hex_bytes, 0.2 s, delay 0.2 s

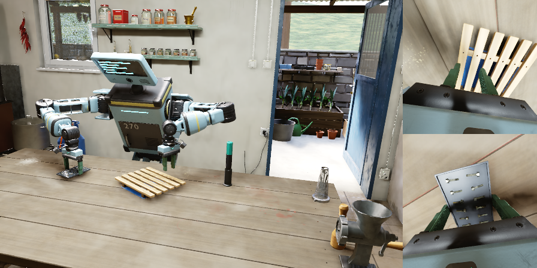R -680 658 1601, 0 100 0, -87 0 49, 96. L -149 590 1507, 0 100 0, -68 0 -74, 44. Base. Camera 691, 1 26 97, 100 -3 0

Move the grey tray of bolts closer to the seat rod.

71F7108157FC8086D13868008008008008008009A1800800800
